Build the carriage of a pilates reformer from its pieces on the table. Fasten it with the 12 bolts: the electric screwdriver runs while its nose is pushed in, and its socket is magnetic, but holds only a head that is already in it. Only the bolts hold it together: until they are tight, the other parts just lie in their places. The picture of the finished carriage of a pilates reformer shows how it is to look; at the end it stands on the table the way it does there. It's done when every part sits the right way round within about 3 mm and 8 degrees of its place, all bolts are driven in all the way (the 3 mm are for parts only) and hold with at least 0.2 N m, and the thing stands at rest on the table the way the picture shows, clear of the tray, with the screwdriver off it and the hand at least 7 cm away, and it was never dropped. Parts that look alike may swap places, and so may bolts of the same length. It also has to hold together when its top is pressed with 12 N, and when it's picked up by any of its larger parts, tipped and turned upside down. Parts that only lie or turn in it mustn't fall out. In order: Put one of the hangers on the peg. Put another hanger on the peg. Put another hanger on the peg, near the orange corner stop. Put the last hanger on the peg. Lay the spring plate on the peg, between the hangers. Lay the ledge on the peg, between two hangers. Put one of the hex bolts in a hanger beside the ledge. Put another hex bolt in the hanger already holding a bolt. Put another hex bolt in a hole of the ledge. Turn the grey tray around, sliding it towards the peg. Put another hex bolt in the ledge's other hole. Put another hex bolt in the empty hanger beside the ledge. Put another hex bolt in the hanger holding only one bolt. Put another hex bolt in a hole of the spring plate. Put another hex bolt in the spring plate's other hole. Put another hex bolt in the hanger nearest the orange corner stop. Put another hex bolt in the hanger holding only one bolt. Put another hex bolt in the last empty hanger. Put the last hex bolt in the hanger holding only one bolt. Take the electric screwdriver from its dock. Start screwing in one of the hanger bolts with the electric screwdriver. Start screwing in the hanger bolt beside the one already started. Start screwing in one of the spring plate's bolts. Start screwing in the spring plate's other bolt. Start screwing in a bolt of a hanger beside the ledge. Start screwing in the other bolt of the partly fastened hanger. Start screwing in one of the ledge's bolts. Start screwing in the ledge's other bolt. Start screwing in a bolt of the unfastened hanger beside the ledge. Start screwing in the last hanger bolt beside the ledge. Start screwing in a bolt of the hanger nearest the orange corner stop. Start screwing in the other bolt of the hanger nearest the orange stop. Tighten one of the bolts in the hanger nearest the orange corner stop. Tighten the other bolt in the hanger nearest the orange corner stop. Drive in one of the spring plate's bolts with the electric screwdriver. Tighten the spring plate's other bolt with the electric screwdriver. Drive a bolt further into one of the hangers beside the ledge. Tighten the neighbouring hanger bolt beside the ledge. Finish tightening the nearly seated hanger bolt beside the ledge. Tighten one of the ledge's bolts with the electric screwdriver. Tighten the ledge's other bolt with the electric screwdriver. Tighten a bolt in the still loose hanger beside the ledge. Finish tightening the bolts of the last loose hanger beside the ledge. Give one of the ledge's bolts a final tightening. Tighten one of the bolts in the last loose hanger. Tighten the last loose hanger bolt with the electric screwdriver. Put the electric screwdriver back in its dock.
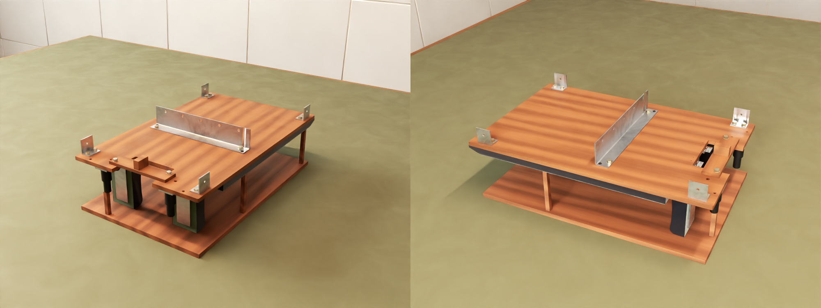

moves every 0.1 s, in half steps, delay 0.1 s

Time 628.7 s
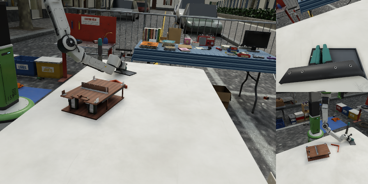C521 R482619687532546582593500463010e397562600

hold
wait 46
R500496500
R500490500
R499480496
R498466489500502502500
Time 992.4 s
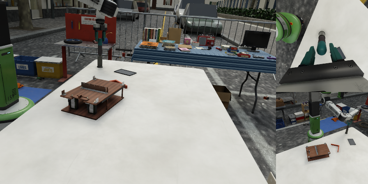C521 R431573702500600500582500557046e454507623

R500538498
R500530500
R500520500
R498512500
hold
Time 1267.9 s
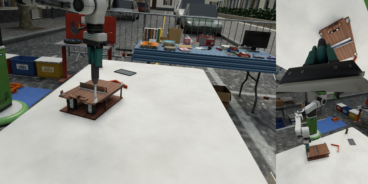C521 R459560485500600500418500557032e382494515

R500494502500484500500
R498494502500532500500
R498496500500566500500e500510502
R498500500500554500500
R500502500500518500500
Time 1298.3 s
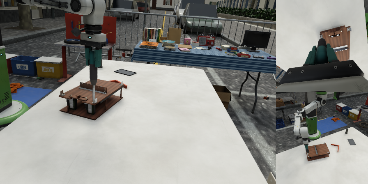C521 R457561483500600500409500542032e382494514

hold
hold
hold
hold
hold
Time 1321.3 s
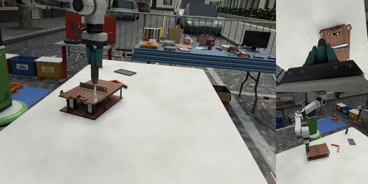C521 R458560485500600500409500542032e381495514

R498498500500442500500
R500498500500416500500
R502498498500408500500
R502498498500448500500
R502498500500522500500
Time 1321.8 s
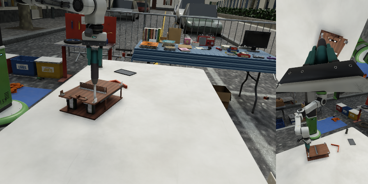C521 R458560485500600500401500484032e382494514

R502498502498576500500
R499498504498592500500
R498496502500572500500
R496492499500534500500
R498492500500530500500
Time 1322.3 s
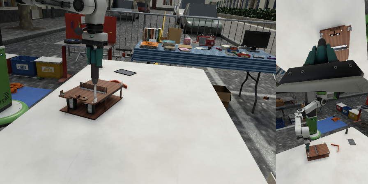C521 R458560485500600500409500541032e381494514

R498496500500558500500
R500500500500562500500
R500502502500534500500
R502502502500488500500
R502500500500442500500
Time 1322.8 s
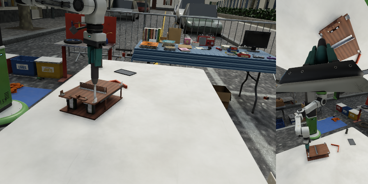C521 R458560485500600500429500571032e381494514

R502498500500436500500
R500494502500466498500
R500492502500512498500
R498492500500558500500e498508502
R498498500500564500500
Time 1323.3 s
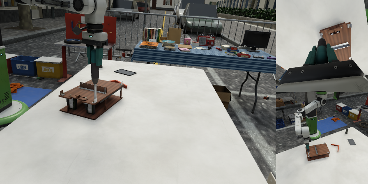C521 R458560486501600500415500553032e381494514

R500502502500534500500
R500502500500488500500
R500500500500442500500
R500498498500436500500
R500496498500466500500
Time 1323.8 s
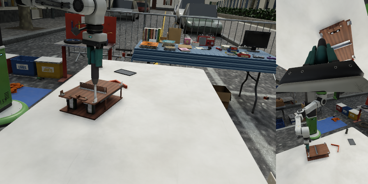C521 R458561486500600500413500550032e381495515

hold
hold
hold
hold
hold
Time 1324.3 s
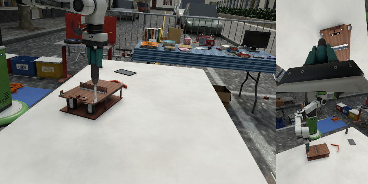C521 R459561485500600500409500542032e381495514

hold
R498500502
hold
hold
hold
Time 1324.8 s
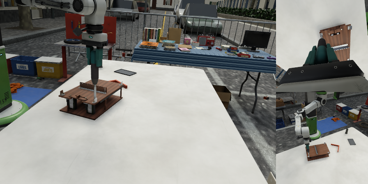C521 R458561486500600500409500543032e381495514

hold
hold
hold
hold
hold
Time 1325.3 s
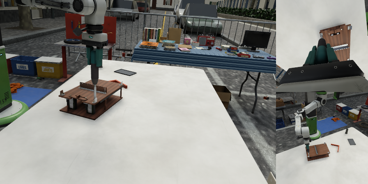C521 R458561486500600500409500542032e381495514

hold
R502500500
R500500500
hold
R498500502
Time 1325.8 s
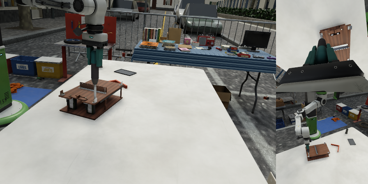C521 R458561486500600500409500542032e381495515

R498500502
R498500500
R498500498
hold
R500500498
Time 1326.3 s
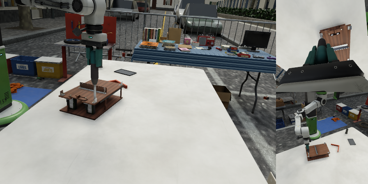C521 R458561485501600500409500542032e381495514

R502500498
hold
R502498500
R502498500
hold
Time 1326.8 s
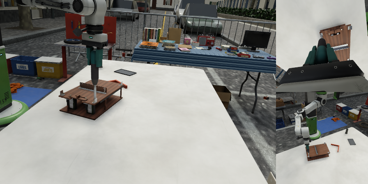C521 R458561485500600500409500542032e382495515

hold
hold
hold
hold
hold
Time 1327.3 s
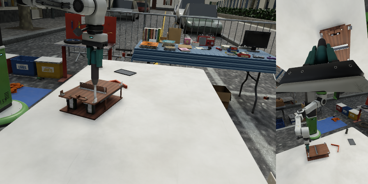C521 R459561485500600500409500542032e382495515

hold
hold
R498500502
R494500501
hold
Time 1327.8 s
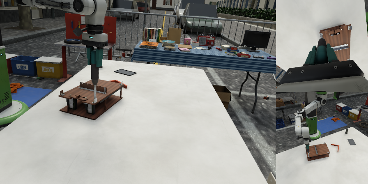C521 R458561485500600500409500542032e382495515

hold
hold
hold
hold
hold
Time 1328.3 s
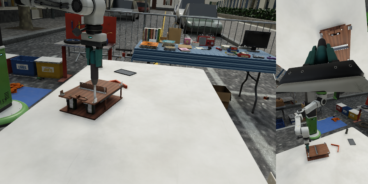C521 R458561485501600500409501542032e380495514

hold
hold
R502500500
R502502500
R502508500
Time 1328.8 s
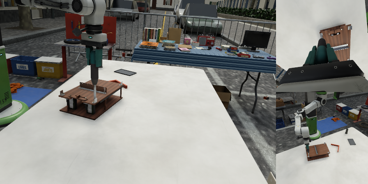C521 R458561485501600500409501542032e381495514

R500510500
hold
hold
hold
R500502500
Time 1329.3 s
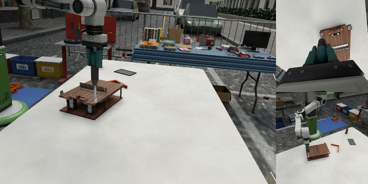C521 R458562485500600500409500542032e381495515

R500496500
R500494500
hold
R500502500
R498508500
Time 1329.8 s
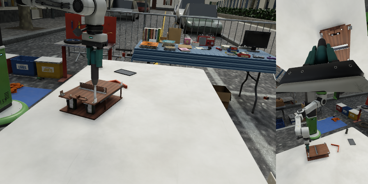C521 R458561485500600500409500542032e381495515

R498510500
hold
hold
hold
R500502500
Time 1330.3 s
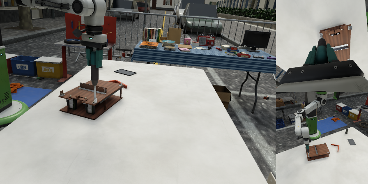C521 R458562485500600500409500542032e381495515

R500496502
R500494502
hold
R500502500
R500508500
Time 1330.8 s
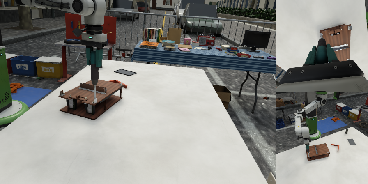C521 R458561485500600500409500543032e381495514

R500510500
R500508500
hold
hold
R500502500
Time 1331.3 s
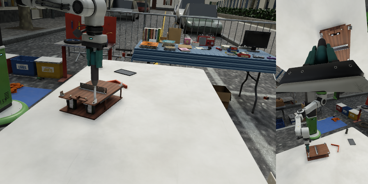C521 R458562485500600500409500542032e381495515

R500496500
R500494500
hold
hold
R500498500
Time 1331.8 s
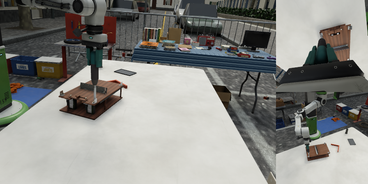C521 R458561485500600500409500542032e381495515

hold
hold
hold
hold
hold
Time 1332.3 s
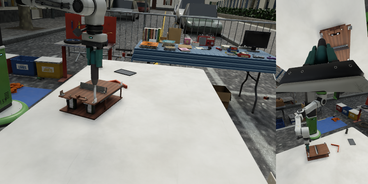C521 R458561485500600500409500542032e381495515

hold
hold
hold
hold
hold
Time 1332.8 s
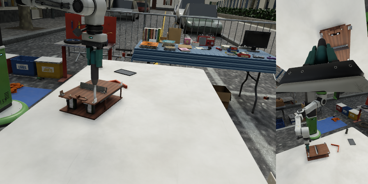C521 R458561485500600500409500542032e381495515

hold
hold
hold
hold
hold
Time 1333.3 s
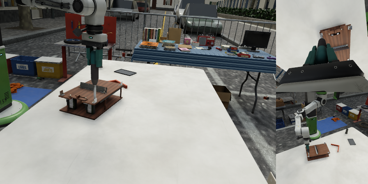C521 R458561485500600500409500542032e381495515

hold
hold
hold
hold
hold
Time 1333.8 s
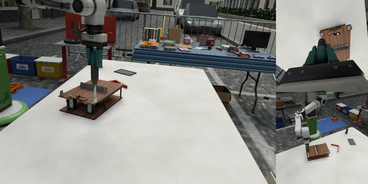C521 R458561485500600500409500542032e381495515

hold
hold
hold
hold
hold
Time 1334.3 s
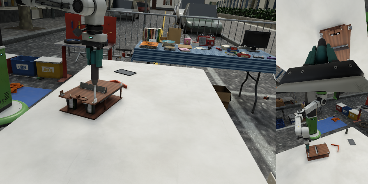C521 R458561485500600500409500542032e381495515

hold
hold
hold
hold
hold
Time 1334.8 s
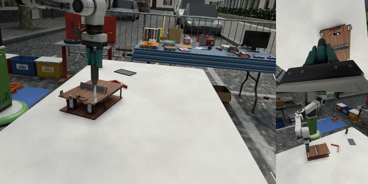C521 R458561485500600500409500542032e381495515

hold
hold
hold
hold
hold
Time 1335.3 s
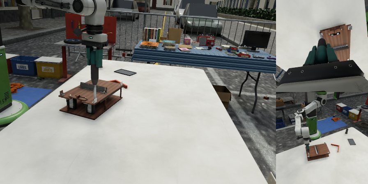C521 R458561485500600500409500542032e381495515

hold
hold
hold
hold
hold
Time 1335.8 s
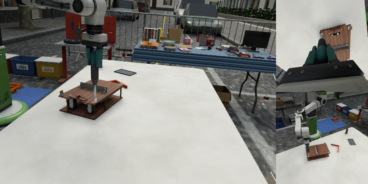C521 R458561485500600500409500542032e381495515

hold
hold
hold
hold
hold
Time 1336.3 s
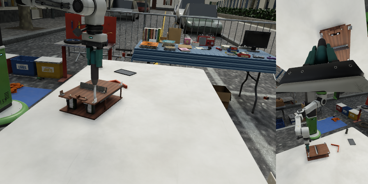C521 R458561485500600500409500542032e381495515

hold
hold
hold
hold
hold
